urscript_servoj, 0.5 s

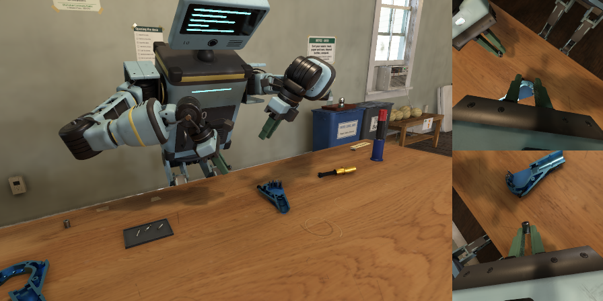R joints 94 45 -64 116 87 -78 8, 461 -109 861, 0 47 -88, 84 -48 -25, 13. L joints 117 20 -76 80 -65 96 -91, 488 27 951, -41 -31 -86, -44 89 -11, 26. Torso joints 355. Base. Camera 1115 -438 1143, -85 44 -29, 47 88 -5
servoj([1.6373, 0.7811, -1.1238, 2.0196, 1.5155, -1.3561, 0.1410]) # right
rq_move(224) # right
servoj([2.0379, 0.3432, -1.3310, 1.4032, -1.1300, 1.6830, -1.5899]) # left
rq_move(194) # left
set_torso([0.355])
set_base([0.000, 0.000, 0.0000])

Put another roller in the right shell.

servoj([1.4597, 0.7095, -0.9407, 2.0251, 1.6989, -0.9683, -0.0182]) # right
rq_move(254) # right
servoj([2.0394, 0.3022, -1.2780, 1.3128, -1.0278, 1.7349, -1.6071]) # left
set_torso([0.357])
set_base([0.000, 0.000, -0.0001])
